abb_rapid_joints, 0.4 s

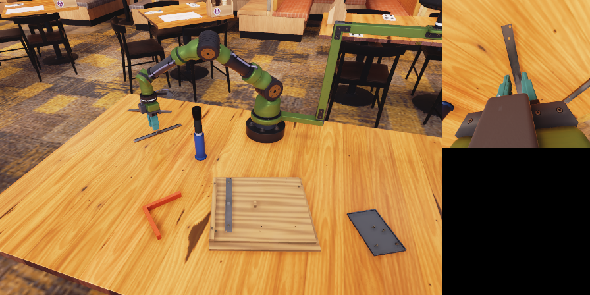R joints 46 47 -38 87 14 67 -73, 151 -461 46, 0 0 -100, -62 -78 0, 24. Camera 1059 164 720, -75 -26 -60, -31 95 -2
MoveAbsJ [46.5,47.0,-38.1,87.2,13.9,67.3,-73.5], vmax, fine, tool0;
g_MoveTo 24.0;

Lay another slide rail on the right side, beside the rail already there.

MoveAbsJ [46.6,47.4,-37.8,87.4,14.4,66.6,-73.5], vmax, fine, tool0;
